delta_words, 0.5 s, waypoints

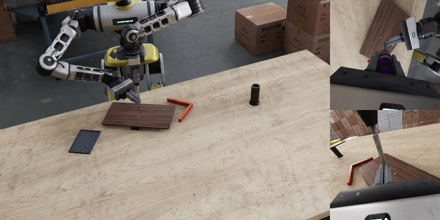R -197 1056 1531, 69 23 -69, -71 0 -71, 1. L -189 929 1523, 0 100 0, -13 0 99, 33. Base. Camera 1139, -4 59 81, 100 7 0

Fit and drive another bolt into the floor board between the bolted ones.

R right 0 close 1 L away 1 cw 6 close 18 B500500500
